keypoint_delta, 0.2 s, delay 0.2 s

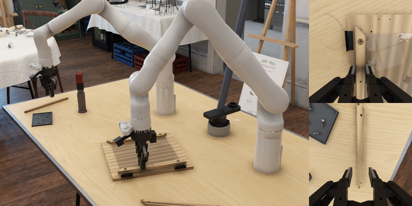R -568 749 2037, 0 100 -1, -71 0 70, 40. L -61 774 1332, 0 100 0, -26 0 97, 19. Camera 821, -1 37 93, 100 2 0

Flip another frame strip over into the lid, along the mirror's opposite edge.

R500500500 L499503504505501482495501519
